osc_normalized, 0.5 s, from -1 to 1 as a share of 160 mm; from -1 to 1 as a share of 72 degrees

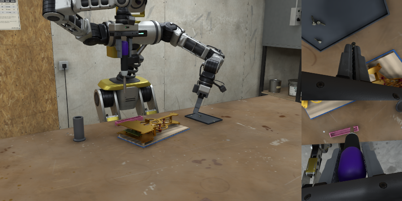R 409 -195 311, 0 0 -100, 19 -98 0, 34. L 474 118 46, -4 -34 -94, 82 -55 16, 2. Base. Camera 1576 -684 450, -86 45 -25, 46 89 -1

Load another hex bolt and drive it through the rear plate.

[0.089, 0.426, -0.003, 0.003, 0.000, -0.045, 1.00, -0.016, -0.086, 0.060, -0.229, -0.230, -0.487, 0.94, 0.000, 0.000, 0.000]
